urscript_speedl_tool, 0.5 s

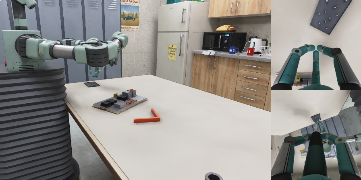R -178 174 1312, -39 57 72, -77 -63 7, 27, tips 0 -22 146, 19 12 146, -17 11 146. L -307 320 1543, 0 100 0, 10 0 100, 8, tips 0 12 147, 10 -6 147, -10 -6 147. Base. Camera 421, 0 27 96, 100 -1 0

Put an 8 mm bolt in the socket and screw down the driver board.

speedl(in_tool([0.000, 0.000, 0.001, 0.00, 0.00, 0.00]), a=5) # right
rq_move(233) # right
set_thumb([0.000, 0.000, 0.000]) # right
set_index([0.000, 0.000, 0.000]) # right
set_middle([0.000, 0.000, 0.000]) # right
speedl(in_tool([0.107, 0.138, 0.052, 0.00, 0.00, -0.61]), a=5) # left
rq_move(241) # left
set_thumb([0.000, 0.000, 0.000]) # left
set_index([0.000, 0.000, 0.000]) # left
set_middle([0.000, 0.000, 0.000]) # left
set_base([0.000, 0.000, 0.000])
